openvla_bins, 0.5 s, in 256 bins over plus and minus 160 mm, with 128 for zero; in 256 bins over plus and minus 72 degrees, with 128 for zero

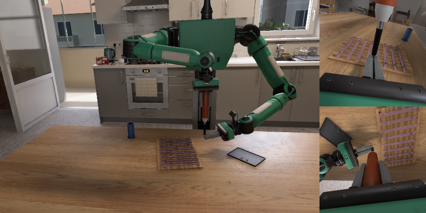R 216 -12 1115, 4 94 33, -100 5 -3, 29. L 234 150 1170, -96 27 -4, -13 -31 94, 2. Base. Camera 606, -4 -95 -32

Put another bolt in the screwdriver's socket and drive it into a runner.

129 136 132 128 128 128 0 128 128 128 128 128 129 1 128 128 128
